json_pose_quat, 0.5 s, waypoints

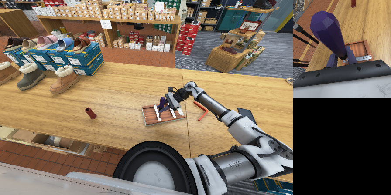R 610 -20 160, -30 71 -64, 92 39 0, 27. Base. Head 9 50. Camera 246 12 695, 64 10 -77, 16 -99 0
{"arm": {"position": [0.610, -0.020, 0.160], "rotation": [0.354, -0.498, -0.756, -0.235], "gripper": 0.027}, "base": [0.000, 0.000, 0.000], "head": [0.156, 0.871]}

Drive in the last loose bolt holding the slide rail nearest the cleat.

{"arm": {"position": [0.609, -0.018, 0.156], "gripper": 0.000}}
